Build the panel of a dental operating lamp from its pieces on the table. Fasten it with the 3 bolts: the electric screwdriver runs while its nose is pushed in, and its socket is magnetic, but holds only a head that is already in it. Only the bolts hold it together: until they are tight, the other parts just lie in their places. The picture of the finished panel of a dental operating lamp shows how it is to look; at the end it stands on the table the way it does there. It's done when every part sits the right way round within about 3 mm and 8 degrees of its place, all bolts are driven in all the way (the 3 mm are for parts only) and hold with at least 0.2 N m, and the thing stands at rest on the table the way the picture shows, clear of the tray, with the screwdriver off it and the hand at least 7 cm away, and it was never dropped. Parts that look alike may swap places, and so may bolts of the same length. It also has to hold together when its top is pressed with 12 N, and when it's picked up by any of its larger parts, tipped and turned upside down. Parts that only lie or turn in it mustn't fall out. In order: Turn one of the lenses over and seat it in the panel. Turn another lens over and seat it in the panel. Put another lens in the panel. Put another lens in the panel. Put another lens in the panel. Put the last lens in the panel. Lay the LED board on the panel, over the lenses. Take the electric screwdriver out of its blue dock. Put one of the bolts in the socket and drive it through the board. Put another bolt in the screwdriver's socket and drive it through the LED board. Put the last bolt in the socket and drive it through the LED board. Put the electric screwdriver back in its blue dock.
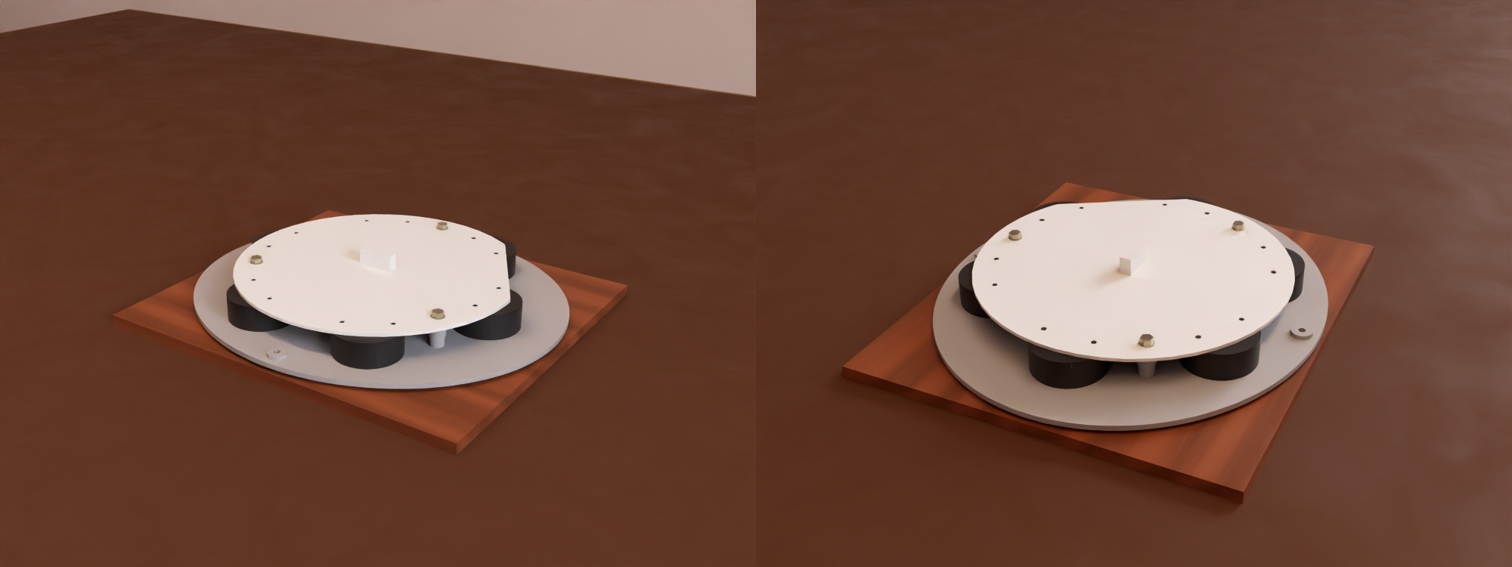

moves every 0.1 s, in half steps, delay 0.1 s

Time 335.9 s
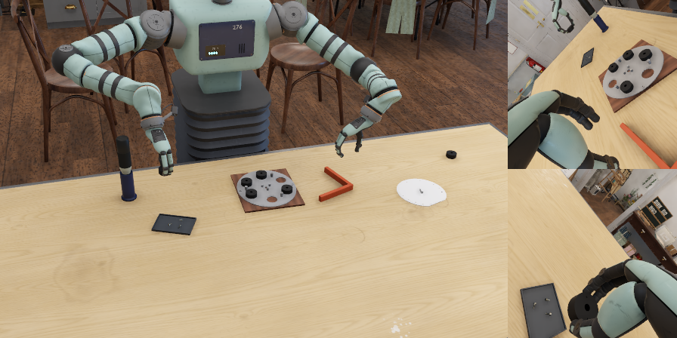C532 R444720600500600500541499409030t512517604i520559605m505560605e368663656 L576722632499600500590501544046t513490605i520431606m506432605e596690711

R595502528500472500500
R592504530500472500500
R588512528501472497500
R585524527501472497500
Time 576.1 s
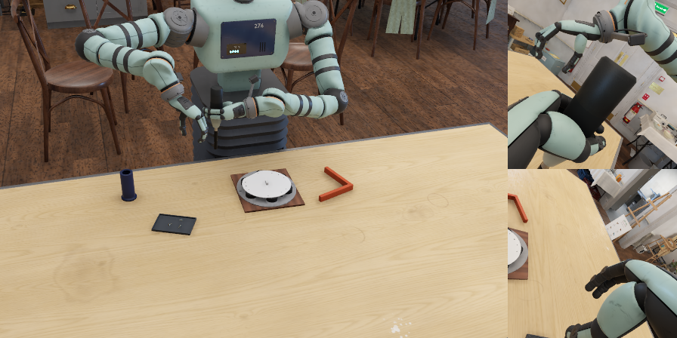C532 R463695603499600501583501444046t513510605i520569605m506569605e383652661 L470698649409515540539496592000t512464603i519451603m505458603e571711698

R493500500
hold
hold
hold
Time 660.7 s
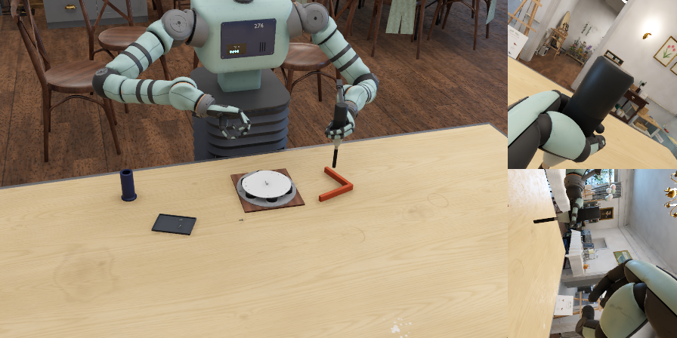C532 R495692599538572442591458508001t514529590i515549592m506536562e394680658 L559701621420518444442493581000t513463602i520451603m505458603e604711731

R495468496521530492500 L518502510501498497500
R495492496519528493500
R497518499519528493500 Lt500491497
R498536501519528493500
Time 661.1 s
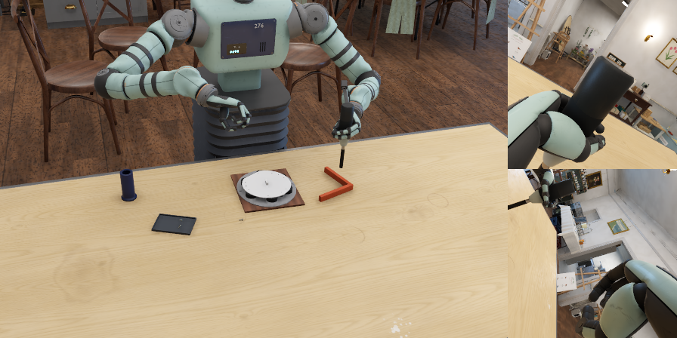C532 R494688597530579446587454482001t514529590i515550592m506536562e396680656 L563702622421519442440494580000t513463602i520451603m505458603e606710735

R498544501519528493500
R500546500519526493500
R501548502517526494500
R501552502517528494500
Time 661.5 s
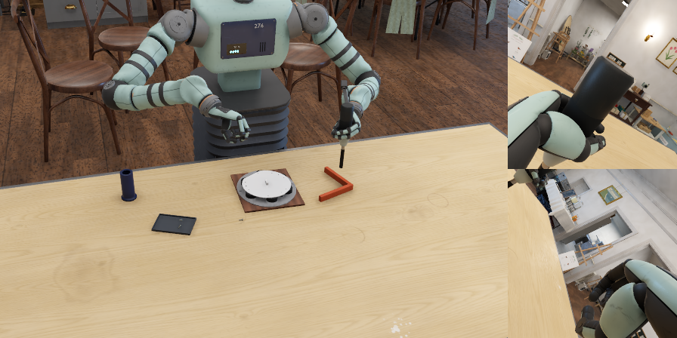C532 R494700597523586454577455455001t514529590i515550592m506536562e401693659 L563702622421519442440494580000t512464603i520451603m505458603e606710735

R501552502519528493500
R500550500518526496500
R498550501518526496500
R498550501517526494500
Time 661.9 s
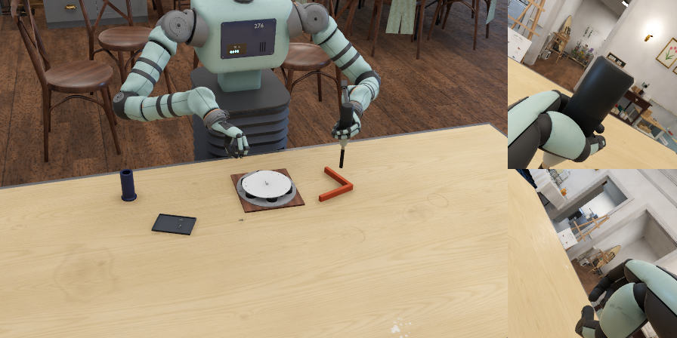C532 R493713597519591463563460433001t514529590i515550592m506536562e408702663 L563702622421519442440494580000t512464603i520451603m505458603e606710735

R498550501517526494500
R498548501519528493500
R497550499519528493500
R499548498517526494500
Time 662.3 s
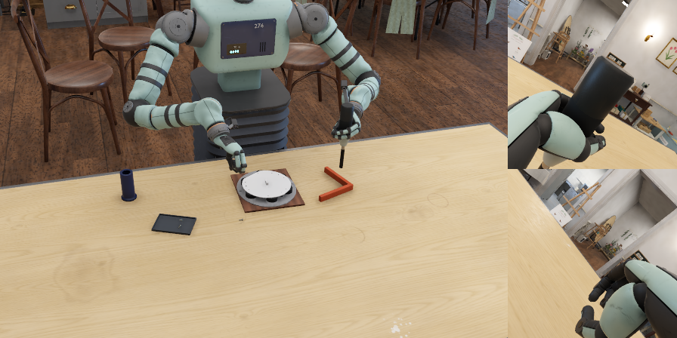C532 R493723597517594472548467418001t514529590i515550592m506536562e412708666 L563702622421519442440494580000t512464603i520451603m505458603e606710735

R500548500517526494500
R498548501518528496500
R499550503518528496500
R499550503519526493500
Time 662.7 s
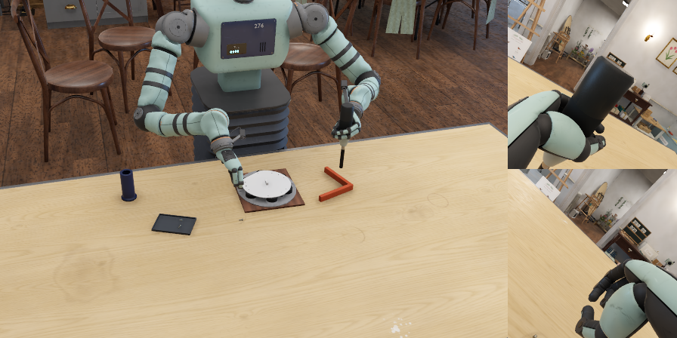C532 R493735597516597483528478406001t514529590i515550592m506536562e420714669 L563702622421519442440494580000t512464603i520451603m505458603e606710735

R498550501519526493500
R498550501517526494500
R498546501516526495500
R498540501516522495500
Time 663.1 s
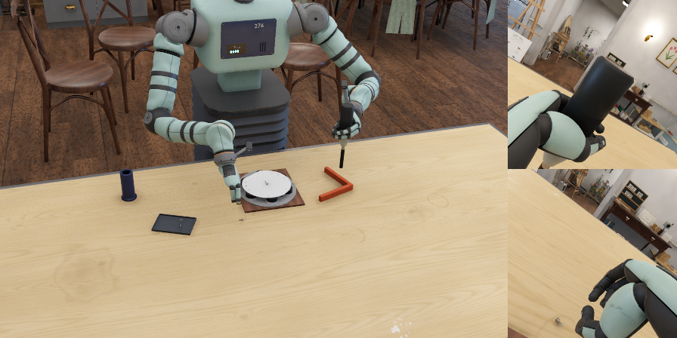C532 R493747597519598493508492401001t514529590i515550592m506536562e427719673 L563702622421519442440494580000t512464603i520451603m505458603e606710735

R498530501511516495500
R498518501508512497500 Lt501490496
R497508502
hold
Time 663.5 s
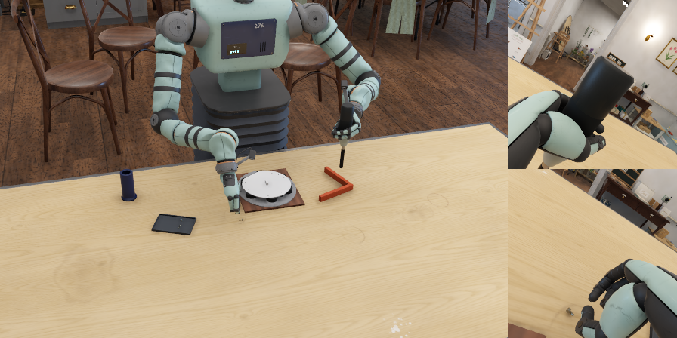C532 R493754597521598499496500400001t514529590i515550592m506536562e432720674 L563702622421519442440494580000t512463602i520451603m505458603e606710735

hold
Lm500505498
hold
hold
hold
hold
Lt500491497
hold
hold
Lt500490496
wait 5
Lm499504497
hold
hold
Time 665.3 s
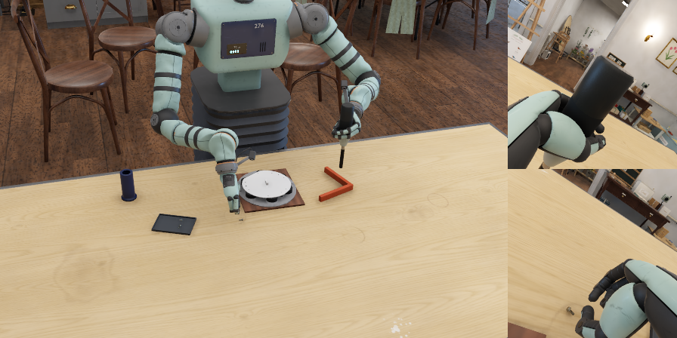C532 R493754597521598499496500400001t514529590i515550592m506536562e432720674 L563702622421519442440494580000t513463602i520451603m505458603e606710735

hold
Lm500503499
R499498503
R503508501 Lt500491497
R506520501500502500500
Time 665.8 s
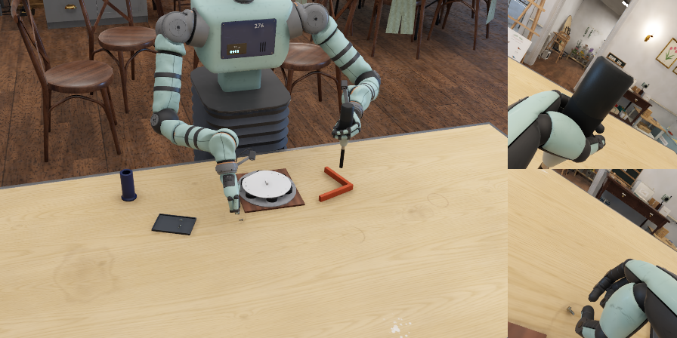C532 R493755597521598499496500400001t514529590i515550592m506536562e432720674 L563702622421519442440494580000t512463602i520451603m504458603e606710735

R506528501 Lm501504498
R506530501499502498500
R501522502 Lm500504498
R499514503
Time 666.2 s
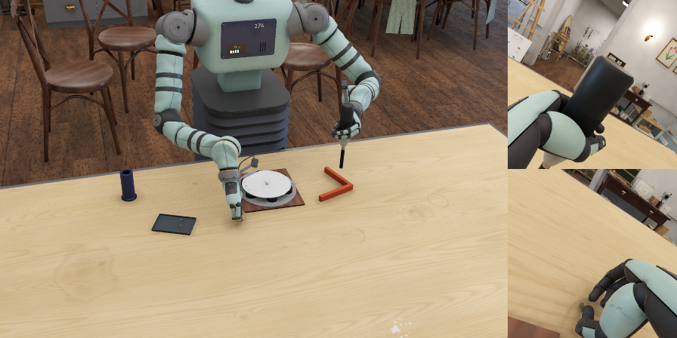C532 R494761597521598499494500400001t514529590i515550592m506536562e434721675 L563702622421519442440494580000t512464603i520451603m505458603e606710735

R497508502 Lt500490496
R497504502
hold
R499498503
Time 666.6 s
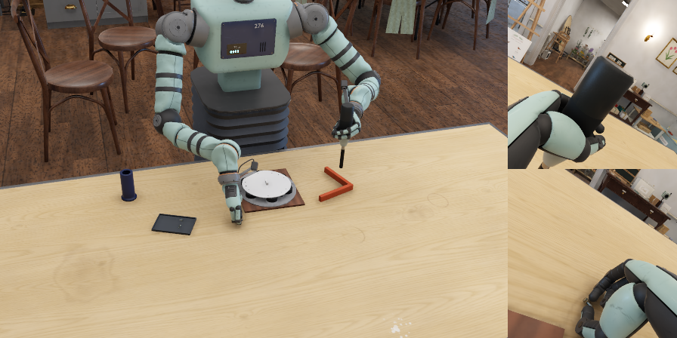C532 R494764597522598499494500400001t514529590i515550592m506536562e434721675 L563702622421519442440494580000t512463602i520451603m505458603e606710735

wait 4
Rt501499501
hold
hold
hold
Rt500504500i501495500
Ri500495500
Ri500495500
Rt499503500i500495500
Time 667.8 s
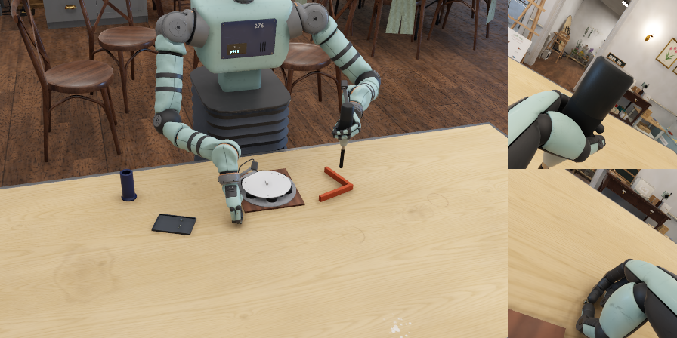C532 R494764597522598499494500400000t515532590i516546592m506536562e434721675 L563702622421519442440494580000t512463602i520451603m505458603e606710735

Rt500503500
Rt500499500i500499500
Rt500501499i500498498m500500499
Rm500500498
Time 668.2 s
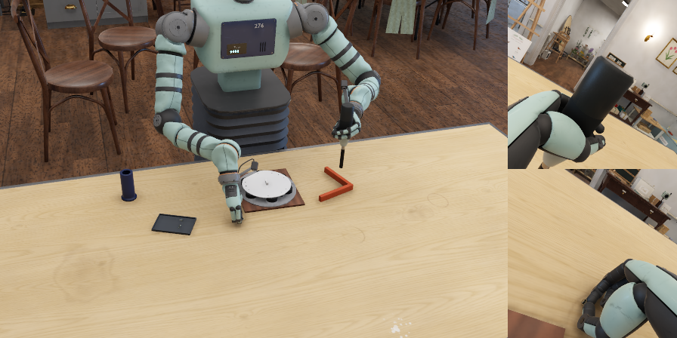C532 R494764597522598499494500400000t515533590i516544592m506536562e434721675 L563702622421519442440494580000t512463602i520451603m505458603e606710735

Rt500502499i500497499m500500497
hold
Rm500500497
hold
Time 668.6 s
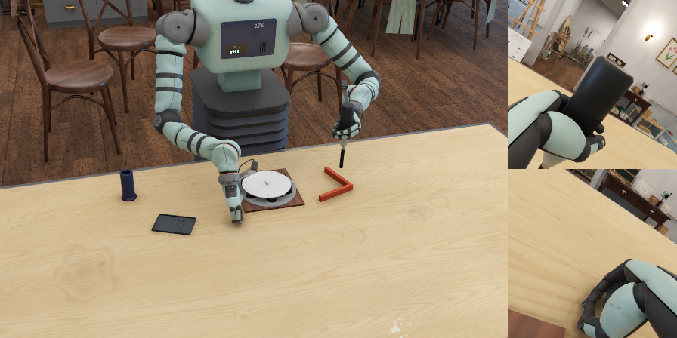C532 R494764597522598499494500400000t515533590i516543592m506536558e434721675 L563702622421519442440494580000t512463602i520451603m505458603e606710735

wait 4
Rm500501499
hold
R498498501500502500500
R498498501500506500500
R498498501500512500500
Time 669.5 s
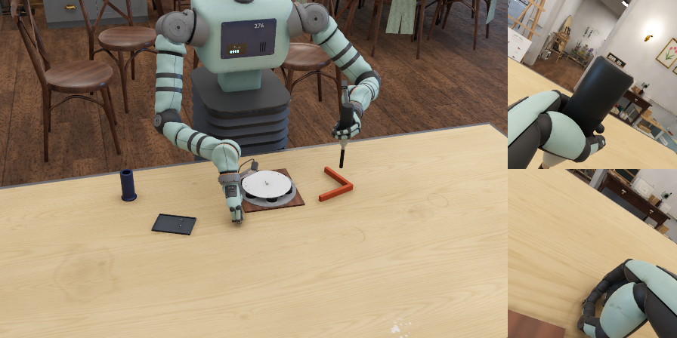C532 R494764597522598499494500400000t515533590i516543592m506537557e434721675 L563702622421519442440494580000t512463602i520451603m505458603e606710735

R499498503500522500500e521502504
R499498503500530500500
R499496503500534500500t501502499e528500499
R499496503500536500500i501498498e524496492
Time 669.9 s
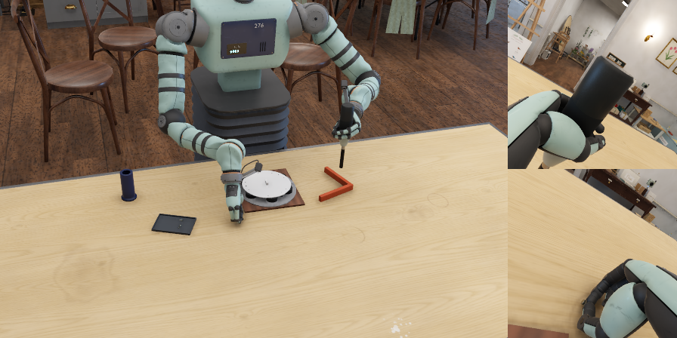C532 R494763597521598496478500402000t515533590i516543592m506537557e438722677 L563702622421519442440494580000t512463602i520451603m505458603e606710735

R501498502500536500500e527494490
R501498502500536500500e529492489
R499498503498534501500e528490488
R499496503498534501500e531490490
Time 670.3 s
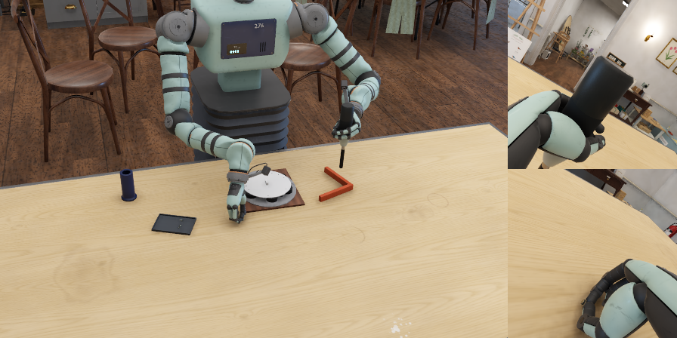C532 R494764597520598490452501412000t515533590i516544592m506537557e444721675 L563702622421519442440494580000t512463602i520451603m505458603e606710734

R498496501500536500500
R499498503500536500500 Lt500491497
R499498503500536500500
R499498503501536502500
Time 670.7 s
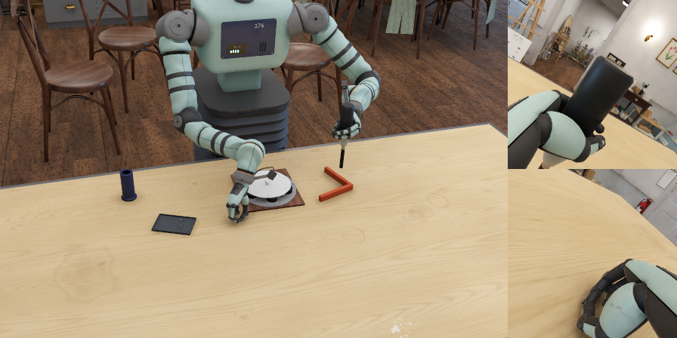C532 R494763597516598485430500429000t515533590i517544592m506537557e452720675 L563702622421519442440494580000t512463602i520451603m505458603e606710735

R499498503501534502500e542480488
R501496502500534500500e533476482
R501496502500536500500e533472477
R499496503500536500500
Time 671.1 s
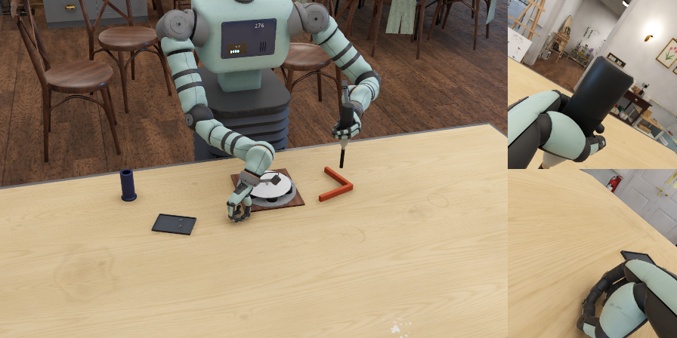C532 R495764598511598482413501450000t515533590i517544592m506537557e461716673 L563702622421519442440494580000t512464603i520451603m505458603e606710735

R499496503500534500500e529468475
R499496503500528500500
R497496502500520500500
R498496504500514500500t500501500i500498499e511480484
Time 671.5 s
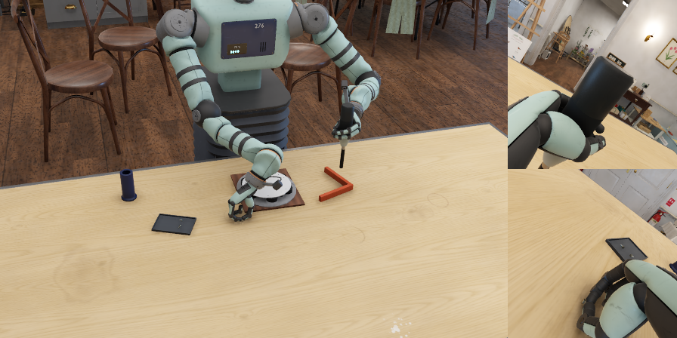C532 R495764598506598479404501473000t515533590i517544592m506537557e467710669 L563702622421519442440494580000t512464603i520451603m505458603e606710735

Ri500499500
Rt500499500i500501500
Rt500498500i500502500
hold
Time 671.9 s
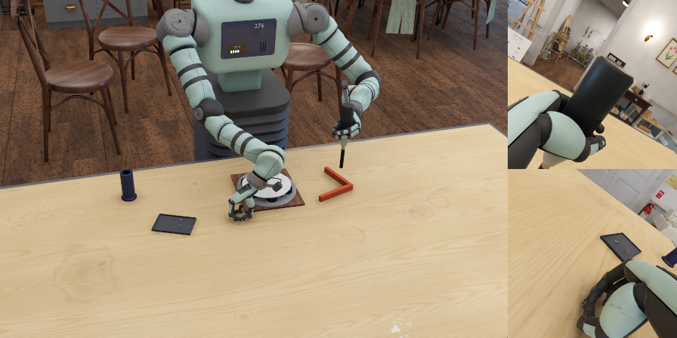C532 R495763598505598479402500480000t515533590i516544592m506537557e468708667 L563702622421519442440494580000t512464603i520451603m505458603e606710735

Ri500503500m500500501
Rt500498500i499504500m500499503
Rm500499504
Rm499500504
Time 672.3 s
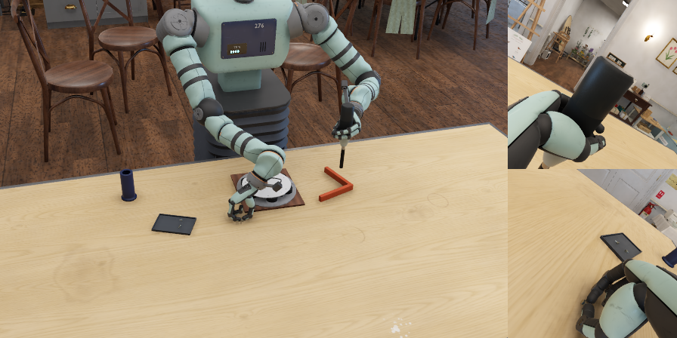C532 R495764598505598479402500479000t515531590i516547592m506537558e468708667 L563702622421519442440494580000t512464603i520451603m505458603e606710735

hold
Rt500499500i500502500m500500502
Rm500500501
R497494502 Li499503499m500503499
R497490502
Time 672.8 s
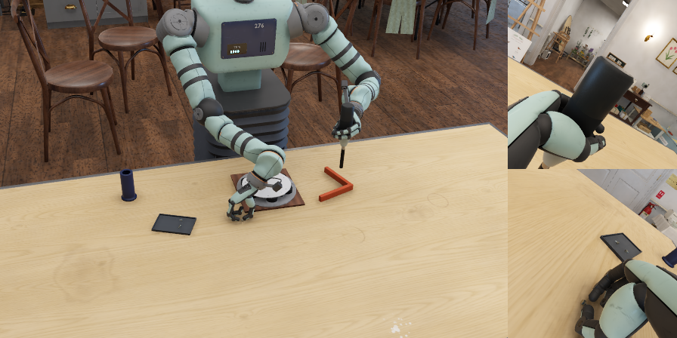C532 R495763598505598479402500479001t515529590i516550592m505537562e468708667 L563702622421519442440494580000t512464603i520451603m505458603e606710735

R498484501
R498476501e496494493 Lm500504498
R497476502
R497484502
